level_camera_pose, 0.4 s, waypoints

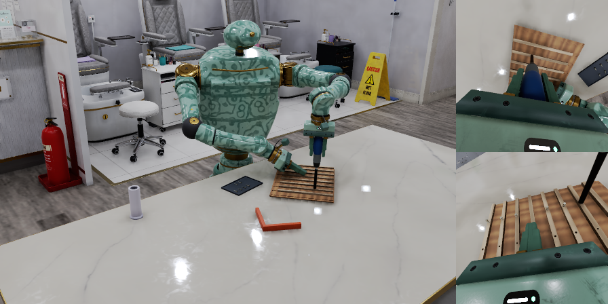R 308 784 1708, 86 48 -20, -22 -1 -98, 0. L 335 647 1583, 0 100 0, -98 0 22, 34. Base. Camera 816, 0 38 93, 100 0 0
R577696677586548480478499402000 L584662646500600500402500522034 B500500500

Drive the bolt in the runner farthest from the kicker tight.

R577699677584550480478500403000 L584664646500600500403500522000
